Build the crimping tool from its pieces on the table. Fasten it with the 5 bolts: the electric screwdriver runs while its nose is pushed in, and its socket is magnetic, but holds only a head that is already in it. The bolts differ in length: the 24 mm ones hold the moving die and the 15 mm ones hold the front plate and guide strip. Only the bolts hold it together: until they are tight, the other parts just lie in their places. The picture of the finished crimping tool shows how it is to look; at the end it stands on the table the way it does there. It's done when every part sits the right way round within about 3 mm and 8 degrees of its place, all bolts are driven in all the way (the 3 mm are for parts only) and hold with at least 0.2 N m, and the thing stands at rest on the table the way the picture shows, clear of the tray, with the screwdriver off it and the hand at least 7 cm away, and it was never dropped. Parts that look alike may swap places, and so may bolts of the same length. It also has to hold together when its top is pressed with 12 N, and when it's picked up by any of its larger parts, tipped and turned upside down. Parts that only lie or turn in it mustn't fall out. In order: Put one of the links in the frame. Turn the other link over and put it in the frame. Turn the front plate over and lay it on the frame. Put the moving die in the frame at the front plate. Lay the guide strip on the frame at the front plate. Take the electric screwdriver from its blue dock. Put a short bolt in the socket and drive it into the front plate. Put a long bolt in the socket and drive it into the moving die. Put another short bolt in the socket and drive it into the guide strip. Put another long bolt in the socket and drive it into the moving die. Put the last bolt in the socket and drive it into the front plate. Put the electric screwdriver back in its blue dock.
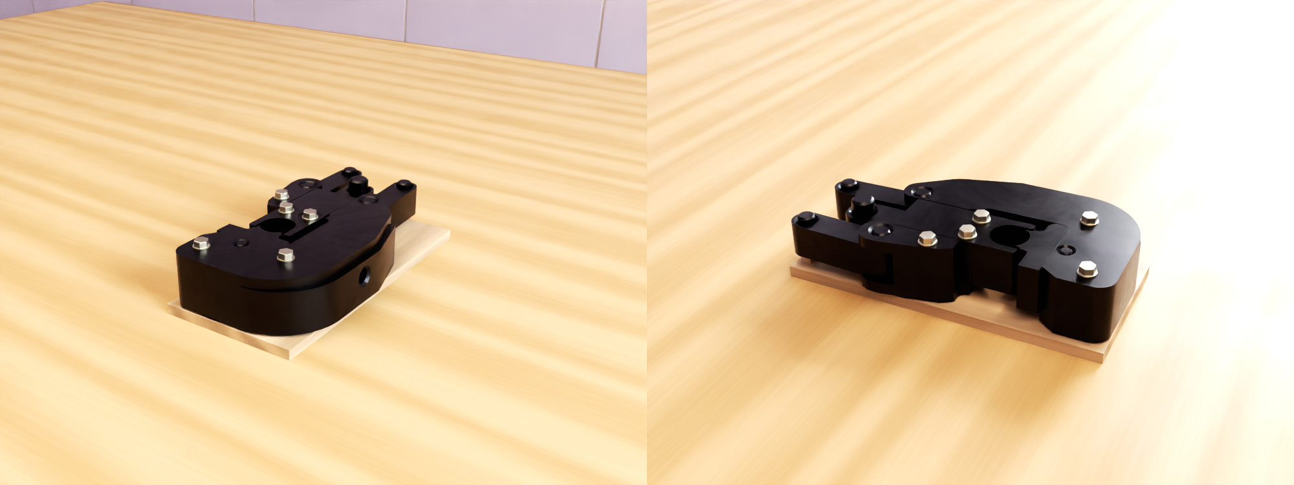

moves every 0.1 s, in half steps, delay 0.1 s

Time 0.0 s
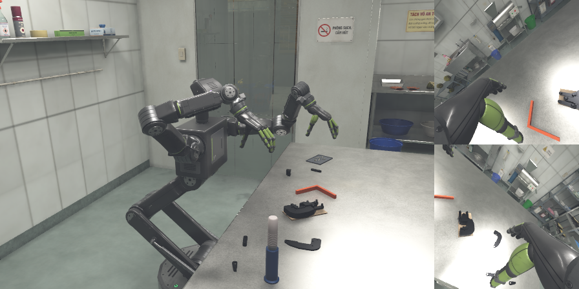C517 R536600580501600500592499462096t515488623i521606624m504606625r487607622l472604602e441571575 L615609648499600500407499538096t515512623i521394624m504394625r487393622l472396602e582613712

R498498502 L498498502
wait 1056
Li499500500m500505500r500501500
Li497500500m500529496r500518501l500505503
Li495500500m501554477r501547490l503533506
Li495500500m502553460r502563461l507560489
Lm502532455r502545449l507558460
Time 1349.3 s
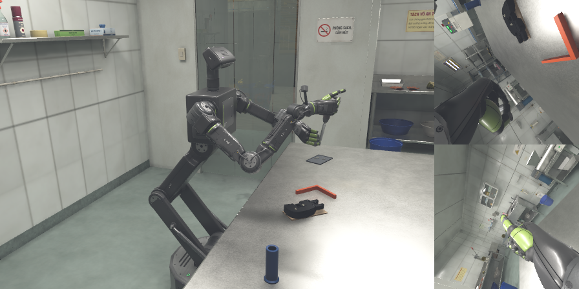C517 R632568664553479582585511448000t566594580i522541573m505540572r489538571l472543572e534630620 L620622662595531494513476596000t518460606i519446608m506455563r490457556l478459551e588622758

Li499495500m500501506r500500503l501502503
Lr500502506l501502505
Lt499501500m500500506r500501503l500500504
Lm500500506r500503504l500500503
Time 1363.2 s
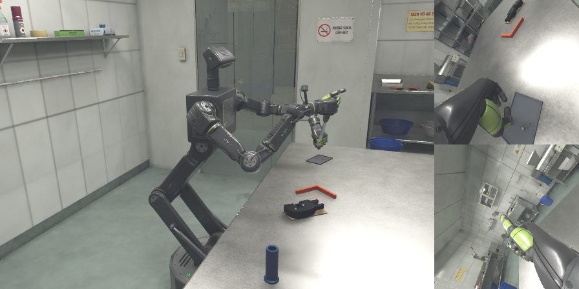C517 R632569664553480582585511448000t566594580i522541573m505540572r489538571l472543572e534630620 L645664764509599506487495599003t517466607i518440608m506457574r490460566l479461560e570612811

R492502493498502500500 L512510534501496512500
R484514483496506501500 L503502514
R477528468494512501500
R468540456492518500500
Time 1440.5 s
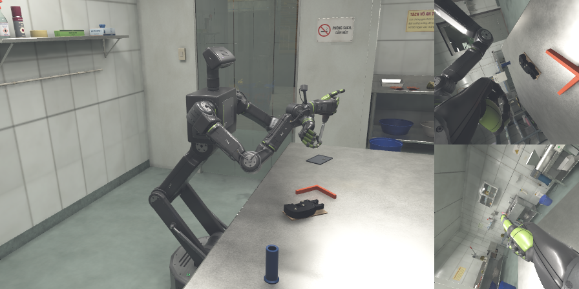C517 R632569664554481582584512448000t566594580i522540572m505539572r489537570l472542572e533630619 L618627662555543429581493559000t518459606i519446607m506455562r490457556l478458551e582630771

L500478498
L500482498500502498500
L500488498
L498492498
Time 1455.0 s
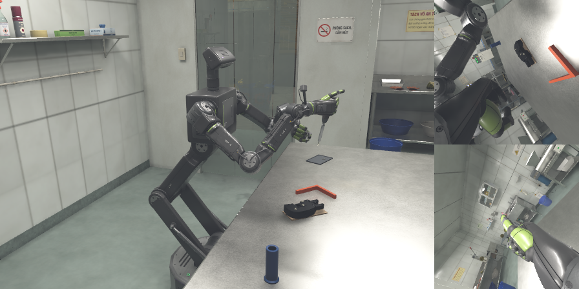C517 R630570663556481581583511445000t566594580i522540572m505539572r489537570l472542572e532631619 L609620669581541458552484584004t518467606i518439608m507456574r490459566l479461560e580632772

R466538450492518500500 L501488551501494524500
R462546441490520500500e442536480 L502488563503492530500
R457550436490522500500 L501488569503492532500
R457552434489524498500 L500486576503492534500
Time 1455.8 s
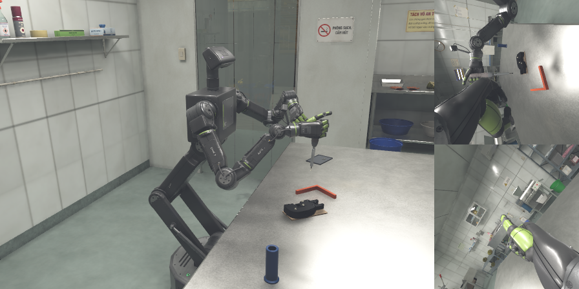C517 R615593635579491560561500420000t566594580i522540572m505539572r489537570l472542572e504648615 L609616699558575468545503589004t518467606i518439608m507456574r490459566l479461560e578622793

R455554438490524500500 L504488573505490534500
R456556440489524498500e430528518 L504488571506492536500
R458554440489524498500 L504486571503492534500
R465552446492520500500 L504488571503492534500
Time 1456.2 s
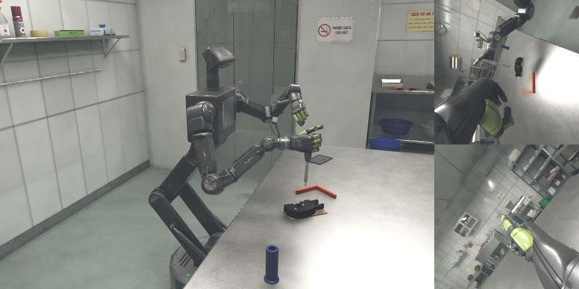C517 R606606620589494546545493411000t566594580i522540572m505539572r489537570l472542572e489654618 L609614715539588473537511592004t518467606i518439608m507456574r490459566l479461560e575617801

R475546461494516501500 L504490571503492534500
R485536477496510501500 L504490573503492534500
R493522489 L504490575505492534500
R497512497 L506490574505492534500
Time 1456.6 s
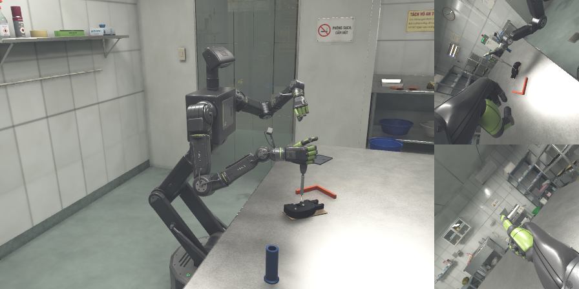C517 R603614614592496539538490408000t566594580i522540572m505539572r489537570l472542572e483657623 L610613731516596477528518594004t518467606i518439608m507456574r490459566l479461560e572613809

R498506500 L503490569505492532500
L500492557504492526500
L499496541502494520500
R498498498 L500498527503498512500
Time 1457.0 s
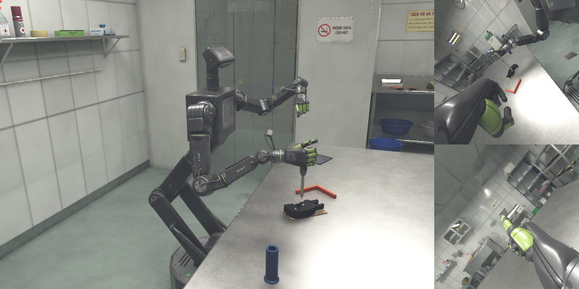C517 R603615615592495539538490408000t566594580i522540572m505539572r489537570l472542572e482657624 L610612743498598479519521596004t518467606i518439608m507456574r490459566l479461560e569610813

L500498510501500506500
L498498500
hold
hold
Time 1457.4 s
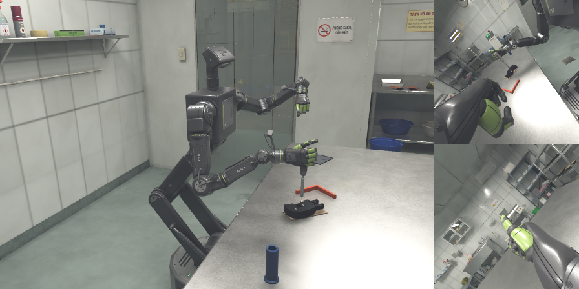C517 R603615614592495539538490408000t566594580i522540572m505539572r489537570l472542572e482657624 L610612745495598480519521596004t518467606i518439608m507456574r490459566l479461560e569609813

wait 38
R498498500
R500500502500500498500
R498504502
R498506500
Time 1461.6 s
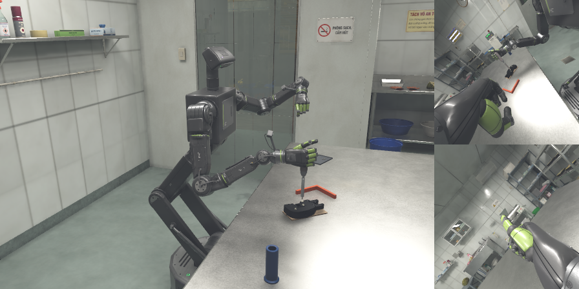C517 R603616615592494539538490408000t566594580i522540572m505539572r489537570l472542572e483658625 L610612745495598480519521596004t518467606i518439608m507456574r490459566l479461560e569609813

R496504499
R496502499
R494500499
R494500499
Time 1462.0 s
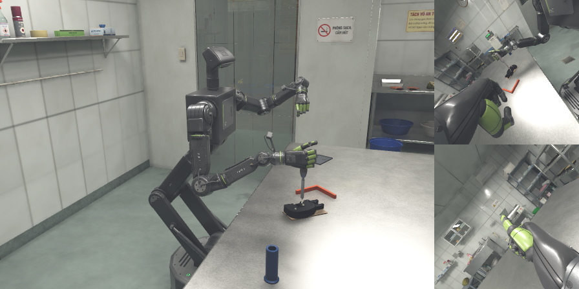C517 R603617615592494539538490408000t566594580i522540572m505539572r489537570l472542572e482658625 L610612745495598480519521596004t518467606i518439608m507456574r490459566l479461560e569609813

R494498499
R493498497
R493500497
R493500497
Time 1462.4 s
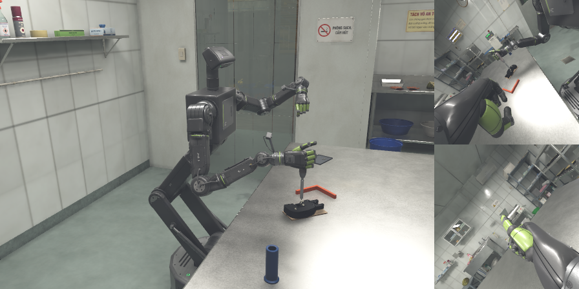C517 R602617615592494539538490408000t566594580i522540572m505539572r489537570l472542572e481658625 L610612745495598480519521596004t518467606i518439608m507456574r490459566l479461560e569609813

hold
R494500499
R494500499
R494500499
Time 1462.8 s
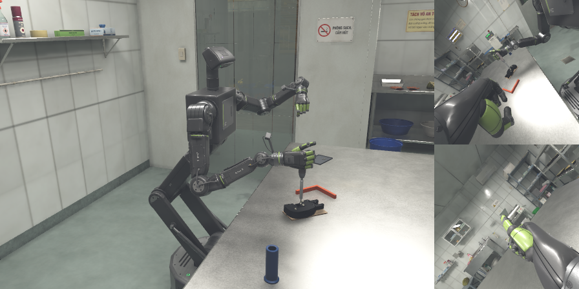C517 R601617615592494539538490408000t566594580i522540572m505539572r489537570l472542572e480658625 L610612745495598480519521596004t518467606i518439608m507456574r490459566l479461560e569609813

R498502498
R500502498
R504502499
R504502499
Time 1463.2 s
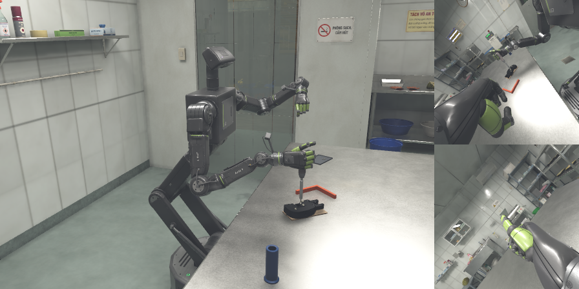C517 R601618615592495539538490408000t566594580i522540572m505539572r489537570l472542572e480658625 L610612745495598480519521596004t518467606i518439608m507456574r490459566l479461560e569609813

R502502500
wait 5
R498500498
R498496498
R500492498
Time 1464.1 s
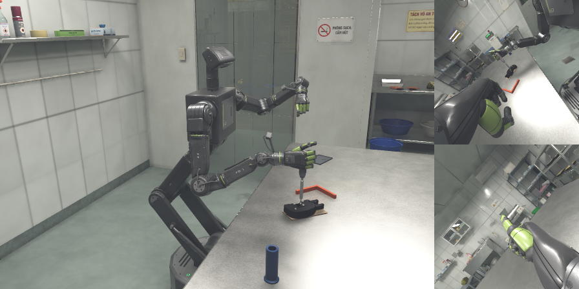C517 R602618615592495539538490408000t566594580i522540572m505539572r489537570l472542572e481658625 L610612745495598480519521596004t518467606i518439608m507456574r490459566l479461560e569609813

R500488500
R500486500
R502488502
hold
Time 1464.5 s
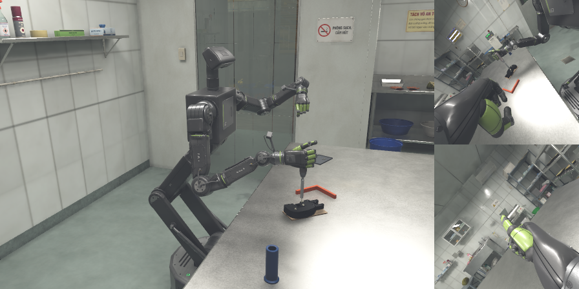C517 R602616615592495539538490408000t566594580i522540572m505539572r489537570l472542572e482658625 L610612745495598480519521596004t518467606i518439608m507456574r490459566l479461560e569609813

hold
hold
hold
hold
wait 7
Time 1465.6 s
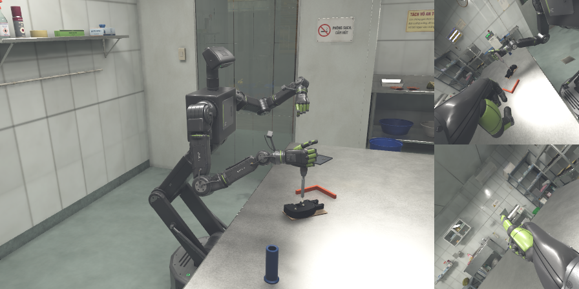C517 R603616615592494539538490408000t566594580i522540572m505539572r489537570l472542572e483658625 L610612745495598480519521596004t518467606i518439608m507456574r490459566l479461560e569609813

hold
hold
hold
hold
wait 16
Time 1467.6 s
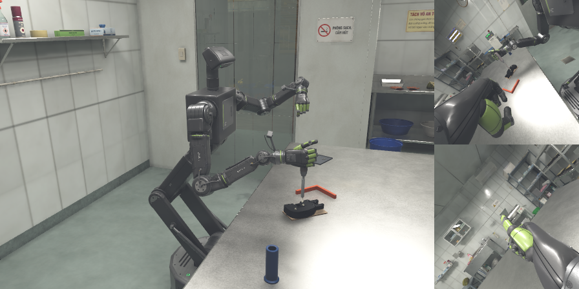C517 R603616615592494539538490408000t566594580i522540572m505539572r489537570l472542572e483658625 L610612745495598480519521596004t518467606i518439608m507456574r490459566l479461560e569609813

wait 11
R498500498
R500504498
R498504500
R496502501
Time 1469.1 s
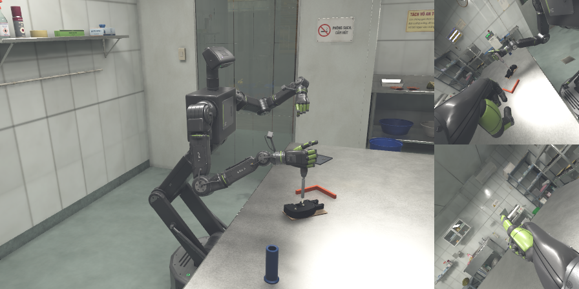C517 R603617615592494539538490408000t566594580i522540572m505539572r489537570l472542572e482658625 L610612745495598480519521596004t518467606i518439608m507456574r490459566l479461560e569609813

R494500499
hold
R494498499
R494498499
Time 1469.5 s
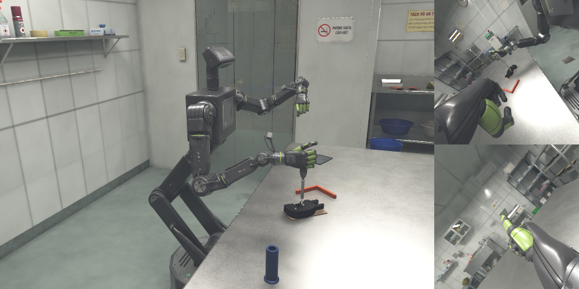C517 R602617615592494539538490408000t566594580i522540572m505539572r489537570l472542572e482658626 L610612745495598480519521596004t518467606i518439608m507456574r490459566l479461560e569609813

R494498499
R494498499
R492500500
R491500498
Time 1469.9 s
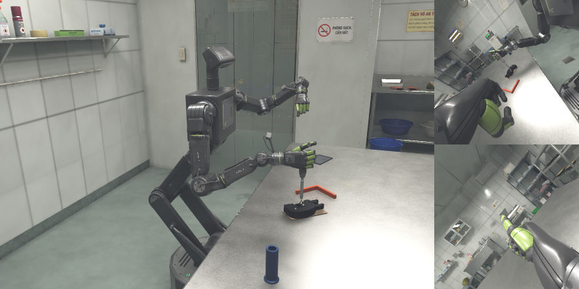C517 R602617615592494539538490408000t566594580i522540572m505539572r489537570l472542572e481659626 L610612745495598480519521596004t518467606i518439608m507456574r490459566l479461560e569609813

R493500497
R493500497
R497502497
R502502498
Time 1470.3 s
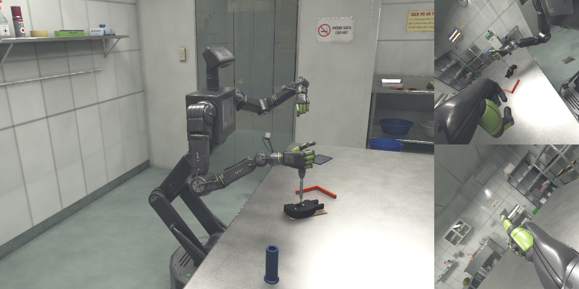C517 R601617615592494539538490408000t566594580i522540572m505539572r489537570l472542572e480658626 L610612745495598480519521596004t518467606i518439608m507456574r490459566l479461560e569609813

R504502499
R504502499
R502502500
hold
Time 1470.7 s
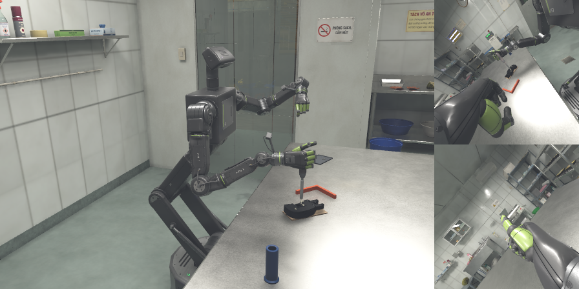C517 R602618615592495539538490408000t566594580i522540572m505539572r489537570l472542572e481658626 L610612745495598480519521596004t518467606i518439608m507456574r490459566l479461560e569609813

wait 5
R498498498
R498494498
R500490498e503496493
R500486500
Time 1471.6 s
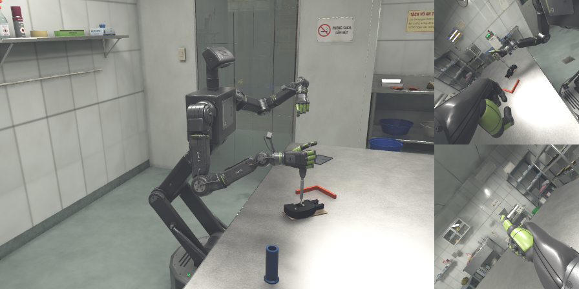C517 R602618615592495539538490408000t566594580i522540572m505539572r489537570l472542572e481658626 L610612745495598480519521596004t518467606i518439608m507456574r490459566l479461560e569609813

R500488500
R502490500
hold
hold
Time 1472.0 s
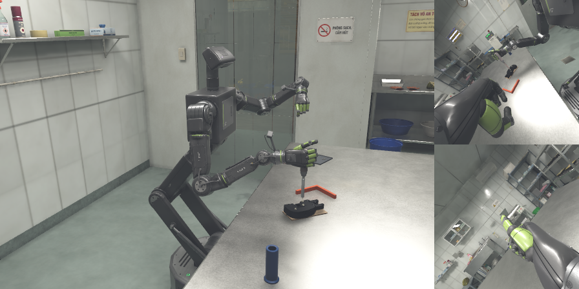C517 R603616615592494539538490408000t566594580i522540572m505539572r489537570l472542572e482658625 L610612745495598480519521596004t518467606i518439608m507456574r490459566l479461560e569609813

hold
hold
hold
hold
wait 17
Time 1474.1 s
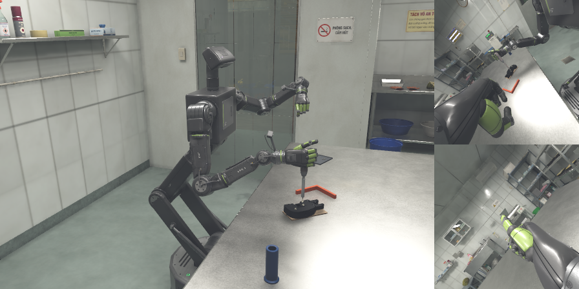C517 R603616615592494539538490408000t566594580i522540572m505539572r489537570l472542572e483658625 L610612745495598480519521596004t518467606i518439608m507456574r490459566l479461560e569609813

hold
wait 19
R498498500
R496502499
R496504499
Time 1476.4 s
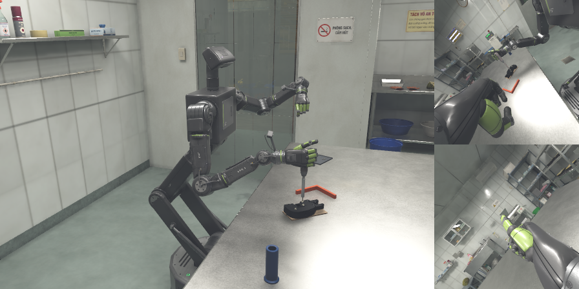C517 R603616615592494539538490408000t566594580i522540572m505539572r489537570l472542572e483658625 L610612745495598480519521596004t518467606i518439608m507456574r490459566l479461560e569609813

R495502497
R496500499
R494500499
R494500499
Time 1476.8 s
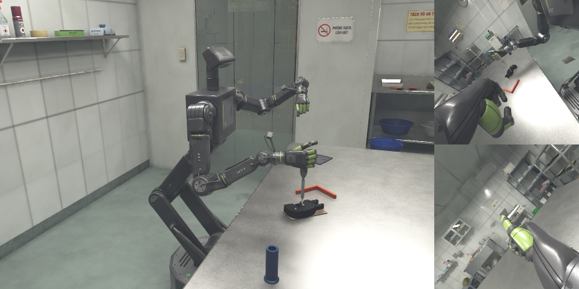C517 R603617615592494539538490408000t566594580i522540572m505539572r489537570l472542572e482658625 L610612745495598480519521596004t518467606i518439608m507456574r490459566l479461560e569609813

R493498497
R493498497
R494498499
R494500499500500502500
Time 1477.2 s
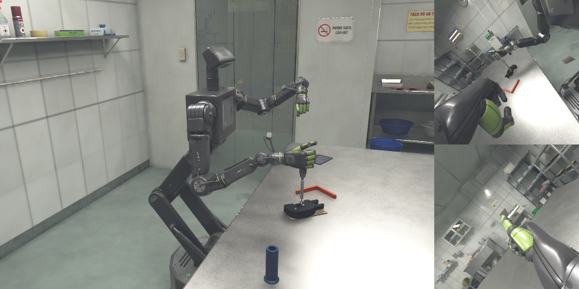C517 R602617615592494539538490408000t566594580i522540572m505539572r489537570l472542572e481658625 L610612745495598480519521596004t518467606i518439608m507456574r490459566l479461560e569609813

R494500499
R493500497
R493500497
hold
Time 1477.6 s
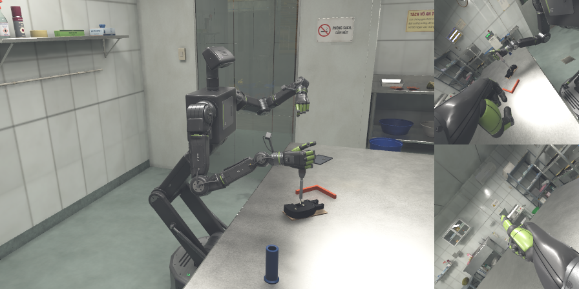C517 R601618614592495539538490408000t566594580i522540572m505539572r489537570l472542572e480658625 L610612745495598480519521596004t518467606i518439608m507456574r490459566l479461560e569609813

R500500498
R502502500
R504502499
R504500499
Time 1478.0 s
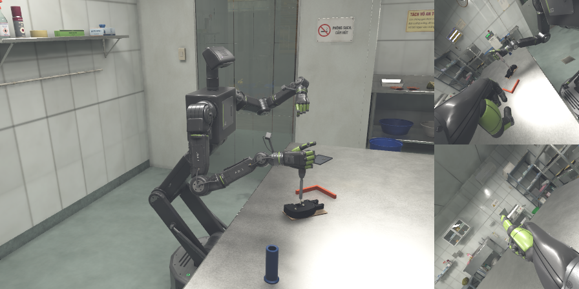C517 R601618615592495539538490408000t566594580i522540572m505539572r489537570l472542572e481658625 L610612745495598480519521596004t518467606i518439608m507456574r490459566l479461560e569609813

hold
hold
R498500498
hold
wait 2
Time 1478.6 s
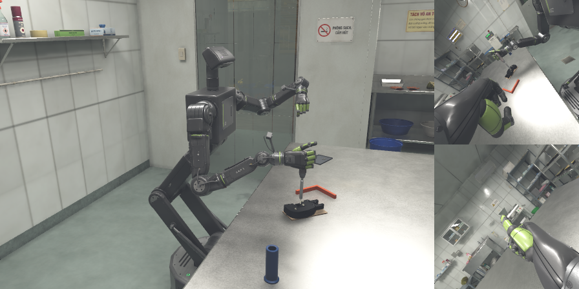C517 R602618615592496539538490408000t566594580i522540572m505539572r489537570l472542572e481658625 L610612745495598480519521596004t518467606i518439608m507456574r490459566l479461560e569609813

R498496498
R500492498
R502488500
R502486500
R500488500
R500490500
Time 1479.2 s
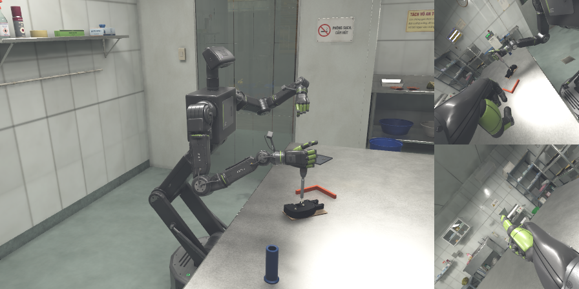C517 R603616615592495539538491408000t566594580i522540572m505539572r489537570l472542572e482658625 L610612745495598480519521596004t518467606i518439608m507456574r490459566l479461560e569609813

hold
hold
hold
hold
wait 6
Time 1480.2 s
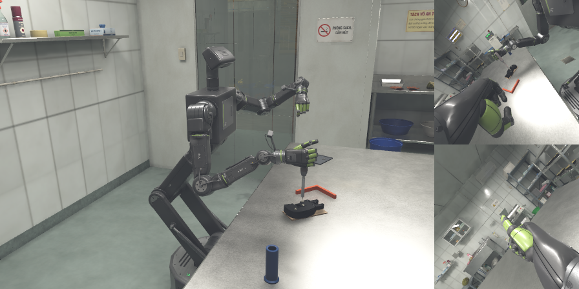C517 R603616615592495539538490408000t566594580i522540572m505539572r489537570l472542572e483658625 L610612745495598480519521596004t518467606i518439608m507456574r490459566l479461560e569609813

hold
hold
hold
hold
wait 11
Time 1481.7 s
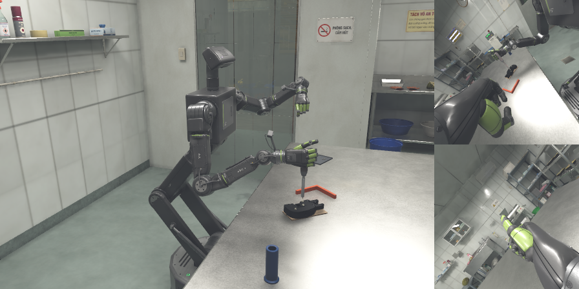C517 R603616615592495539538490408000t566594580i522540572m505539572r489537570l472542572e483658625 L610612745495598480519521596004t518467606i518439608m507456574r490459566l479461560e569609813

hold
hold
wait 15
R498498500
R498502500
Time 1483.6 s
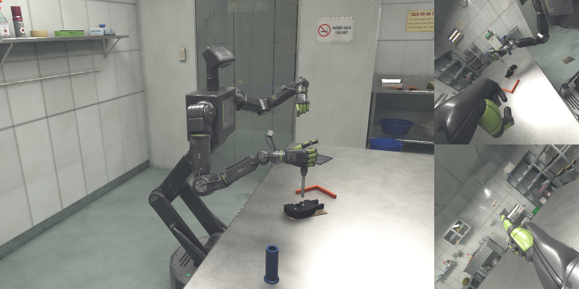C517 R603616615592495539538490408000t566594580i522540572m505539572r489537570l472542572e483658625 L610612745495598480519521596004t518467606i518439608m507456574r490459566l479461560e569609813

R496504501
R494504501
R494502499
R494500499
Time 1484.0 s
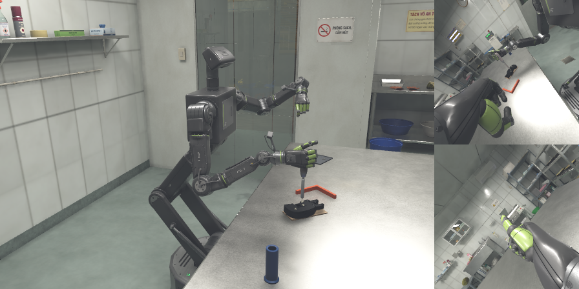C517 R603617615592495539538490408000t566594580i522540572m505539572r489537570l472542572e482658625 L610612745495598480519521596004t518467606i518439608m507456574r490459566l479461560e569609813

R494500499
R494500499
R494500499
R494498499
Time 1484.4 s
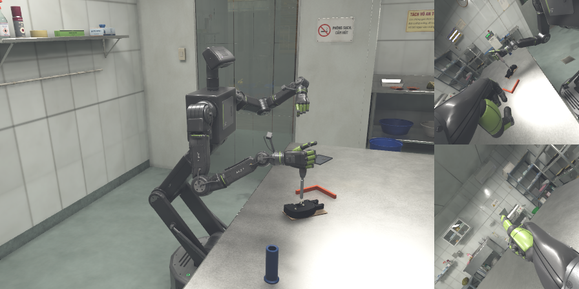C517 R602618615592495539538490408000t566594580i522540572m505539572r489537570l472542572e481658626 L610612745495598480519521596004t518467606i518439608m507456574r490459566l479461560e569609813

R493498497
R493500497
R494500499
R494500499
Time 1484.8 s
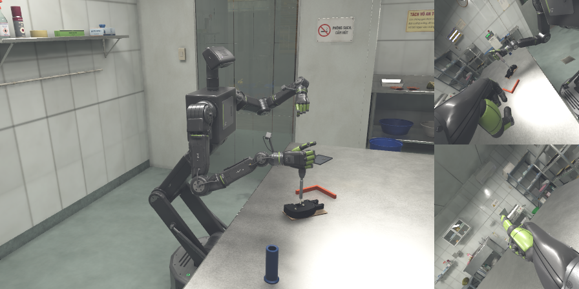C517 R601618615592495539538490408000t566594580i522540572m505539572r489537570l472542572e480658626 L610612745495598480519521596004t518467606i518439608m507456574r490459566l479461560e569609813

R495500497
R498502498
R502502498
R504502499
